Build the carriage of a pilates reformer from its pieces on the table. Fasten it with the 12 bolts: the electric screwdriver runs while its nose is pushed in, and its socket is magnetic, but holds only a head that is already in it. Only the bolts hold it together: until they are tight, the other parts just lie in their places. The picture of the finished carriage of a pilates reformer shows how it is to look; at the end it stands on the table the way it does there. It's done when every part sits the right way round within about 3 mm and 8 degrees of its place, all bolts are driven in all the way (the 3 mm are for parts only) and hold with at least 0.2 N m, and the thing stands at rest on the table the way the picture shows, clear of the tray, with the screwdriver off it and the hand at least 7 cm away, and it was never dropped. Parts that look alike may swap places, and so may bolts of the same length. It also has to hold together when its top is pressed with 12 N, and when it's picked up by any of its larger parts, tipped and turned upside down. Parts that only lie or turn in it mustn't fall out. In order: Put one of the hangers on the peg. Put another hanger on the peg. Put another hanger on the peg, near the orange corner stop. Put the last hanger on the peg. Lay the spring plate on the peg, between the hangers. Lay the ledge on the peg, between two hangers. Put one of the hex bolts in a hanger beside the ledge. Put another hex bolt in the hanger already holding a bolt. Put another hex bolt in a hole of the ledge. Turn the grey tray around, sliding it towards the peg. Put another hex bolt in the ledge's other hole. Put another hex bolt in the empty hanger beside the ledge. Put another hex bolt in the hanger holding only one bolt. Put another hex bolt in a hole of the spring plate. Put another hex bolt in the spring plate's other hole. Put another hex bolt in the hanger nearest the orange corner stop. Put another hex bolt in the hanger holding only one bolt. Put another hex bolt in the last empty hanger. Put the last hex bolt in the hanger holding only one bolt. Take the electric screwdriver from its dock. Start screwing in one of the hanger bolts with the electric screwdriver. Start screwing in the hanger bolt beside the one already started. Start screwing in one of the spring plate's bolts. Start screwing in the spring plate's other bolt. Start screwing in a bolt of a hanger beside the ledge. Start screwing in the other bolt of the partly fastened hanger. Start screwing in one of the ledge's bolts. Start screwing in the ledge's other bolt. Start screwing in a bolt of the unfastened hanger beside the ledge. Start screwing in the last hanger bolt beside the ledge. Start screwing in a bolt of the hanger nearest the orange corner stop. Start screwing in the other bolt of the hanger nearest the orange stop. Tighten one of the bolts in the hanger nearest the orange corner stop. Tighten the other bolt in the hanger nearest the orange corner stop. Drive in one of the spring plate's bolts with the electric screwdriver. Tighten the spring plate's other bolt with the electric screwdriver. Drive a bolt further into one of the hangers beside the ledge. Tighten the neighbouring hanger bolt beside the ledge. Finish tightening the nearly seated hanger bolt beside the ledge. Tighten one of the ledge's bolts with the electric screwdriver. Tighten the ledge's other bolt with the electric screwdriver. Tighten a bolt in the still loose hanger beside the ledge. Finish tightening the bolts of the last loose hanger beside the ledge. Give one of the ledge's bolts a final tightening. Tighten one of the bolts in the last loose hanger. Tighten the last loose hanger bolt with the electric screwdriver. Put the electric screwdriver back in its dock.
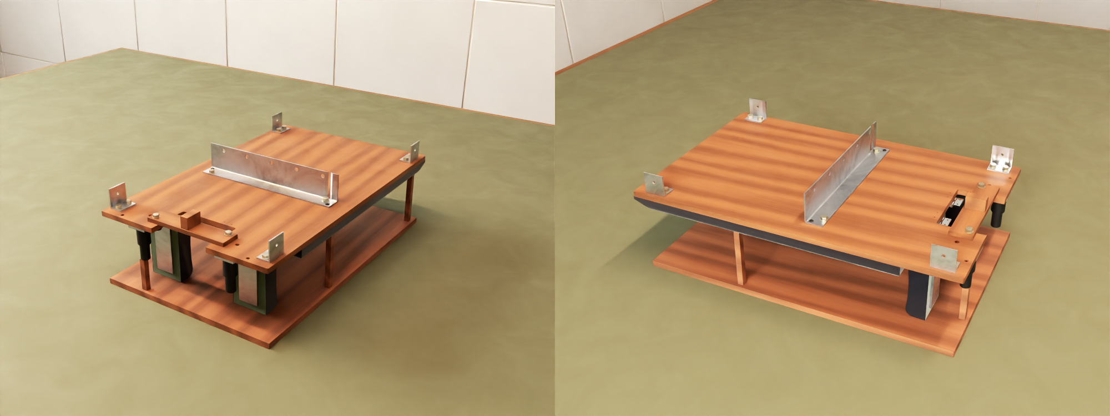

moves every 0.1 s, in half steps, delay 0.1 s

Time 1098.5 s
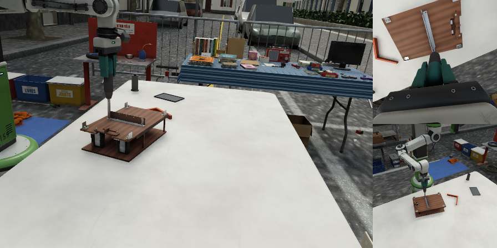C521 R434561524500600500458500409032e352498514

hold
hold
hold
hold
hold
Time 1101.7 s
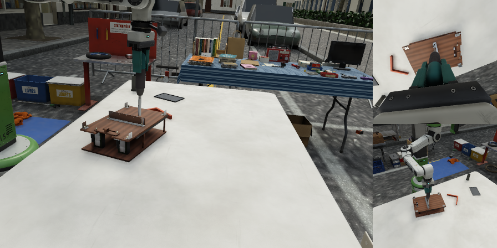C521 R464553514499600500458500409032e382491514

hold
hold
R500498500500500498500
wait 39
R505498495
R512500490
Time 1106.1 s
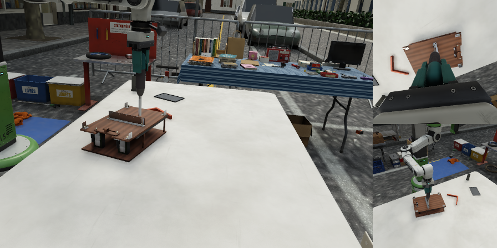C521 R464553514500600500458500409032e382491514

R510506492
R505512497
R500516500
R500516502
R499516504
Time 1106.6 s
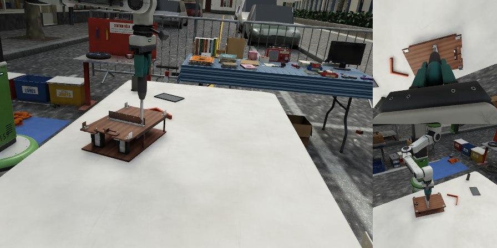C521 R466557513500600500458500409032e384493515

R501516504
R501512504
R500504502
R498500500
hold
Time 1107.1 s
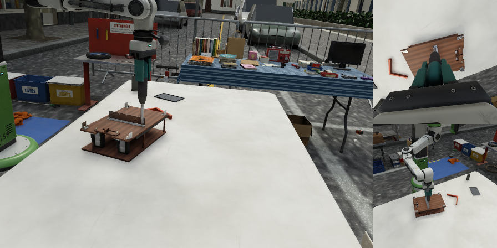C521 R466560513500600500458500409032e384495515

R500500500
R500498498
hold
hold
hold
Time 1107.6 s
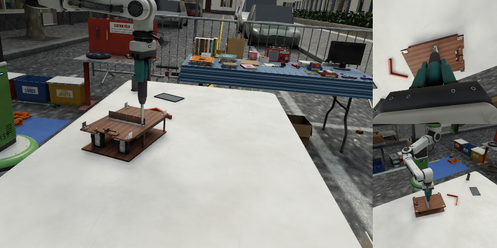C521 R466561513500600500458501409032e384495515

R500498500498500500500
hold
hold
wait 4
R498498500
R498500500
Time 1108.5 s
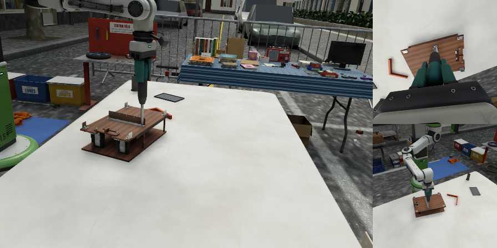C521 R466561513500600500458500409032e384495515

hold
hold
hold
hold
hold
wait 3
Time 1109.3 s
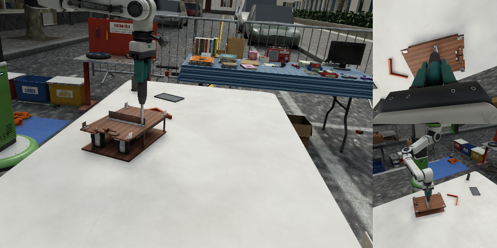C521 R466561513501600500458501409032e383495515

R498500502
hold
hold
R498500498
hold
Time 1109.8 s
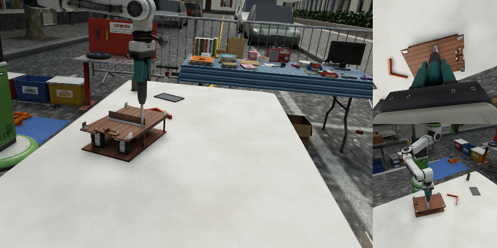C521 R466561513501600500458500409032e383495515

R500500498
hold
R502500500
R502500502
R499498504
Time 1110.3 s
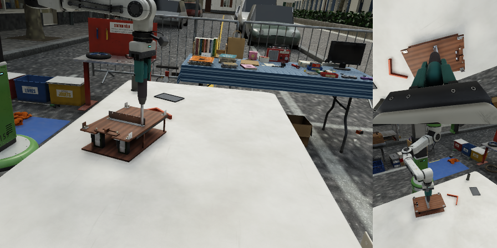C521 R466561513501600500458500409032e384495515

hold
hold
hold
R500500502
hold
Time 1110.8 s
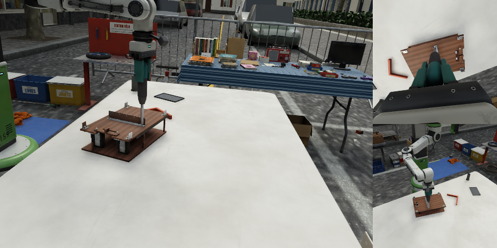C521 R466561513501600499458500409032e383495515

hold
hold
hold
hold
hold
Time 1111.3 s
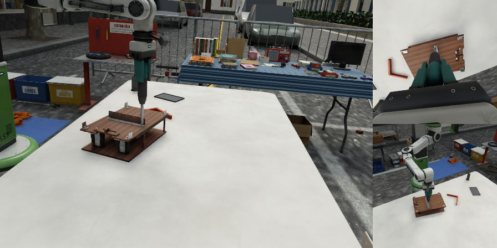C521 R466561514501600499458499409032e384495515

hold
R498498498
R499498496
R499498496
hold
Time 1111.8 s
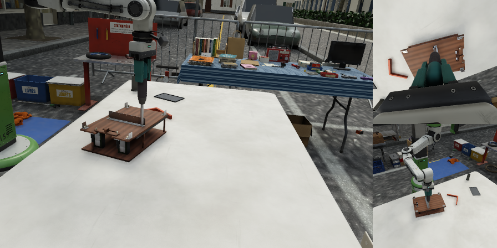C521 R466561513501600500458500409032e383495515

hold
hold
hold
hold
hold
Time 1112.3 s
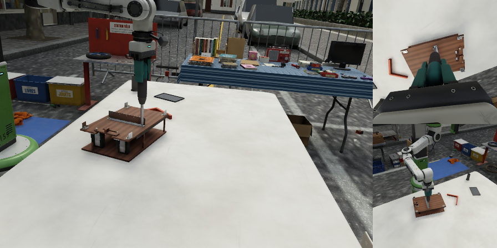C521 R466561513501600500458501409032e383495515

hold
R500500500
R500504502
R500510502
R500512500
